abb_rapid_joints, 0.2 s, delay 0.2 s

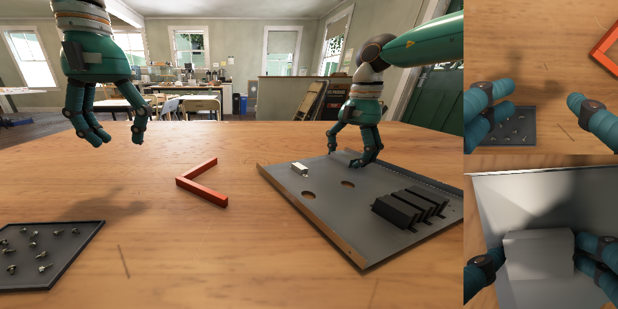R joints 87 62 -65 74 -95 82 12, 596 -306 27, 0 0 -100, -94 -34 0, 63, tips 0 -40 145, 12 39 147, -12 39 147. L joints 98 70 -69 112 -88 88 -26, 471 200 123, 0 0 -100, 0 -100 0, 47, tips 0 33 145, 12 -31 147, -12 -31 147. Torso joints 409. Base. Head 0 24. Camera 192 0 212, 91 0 -41, 0 -100 0
T_ROB_R: MoveAbsJ [87.0,61.7,-65.3,74.3,-95.5,82.2,11.6], vmax, fine, tool0;
T_ROB_R: g_MoveTo 62.7;
T_ROB_R: Set_thumb [0.0,-40.5,145.4];
T_ROB_R: Set_index [11.5,39.2,146.5];
T_ROB_R: Set_middle [-11.5,39.3,146.5];
T_ROB_L: MoveAbsJ [97.9,70.4,-68.7,112.4,-87.7,87.8,-25.5], vmax, fine, tool0;
T_ROB_L: g_MoveTo 46.9;
T_ROB_L: Set_thumb [0.0,32.7,145.4];
T_ROB_L: Set_index [11.5,-31.2,146.6];
T_ROB_L: Set_middle [-11.5,-31.5,146.5];
Set_torso [408.9];
Set_base [0.0,0.0,0.0];
Set_head [0.0,24.1];

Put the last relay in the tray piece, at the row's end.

T_ROB_R: MoveAbsJ [87.2,61.9,-65.2,74.5,-95.3,82.5,11.6], vmax, fine, tool0;
T_ROB_R: g_MoveTo 72.9;
T_ROB_R: Set_thumb [0.0,-45.6,145.3];
T_ROB_R: Set_index [11.5,44.0,146.5];
T_ROB_R: Set_middle [-11.5,44.7,146.5];
T_ROB_L: g_MoveTo 47.3;
T_ROB_L: Set_thumb [0.0,32.9,145.4];
T_ROB_L: Set_index [11.5,-31.4,146.6];
T_ROB_L: Set_middle [-11.5,-31.1,146.5];
Set_base [-0.1,-0.1,0.0];
Set_head [0.0,24.2];
